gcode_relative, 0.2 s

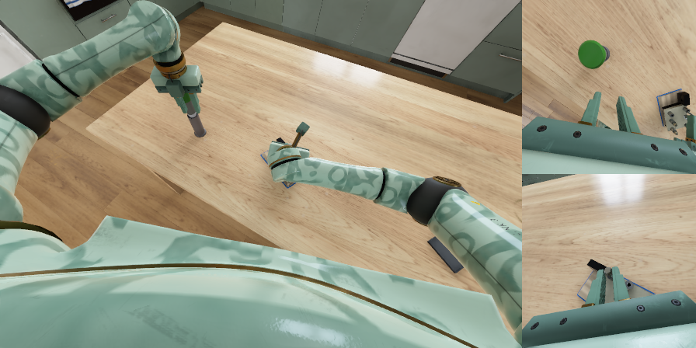R 504 -12 84, 74 -4 -67, -7 -100 -2, 13. L 510 301 191, 0 0 -100, 19 -98 0, 29. Base. Camera 126 12 601, 45 9 -89, 19 -98 0

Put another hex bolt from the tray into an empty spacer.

T1 G91 G1 X0.2 Y0.6 Z-1.5 A0.0 B0.0 C0.0 S3.8
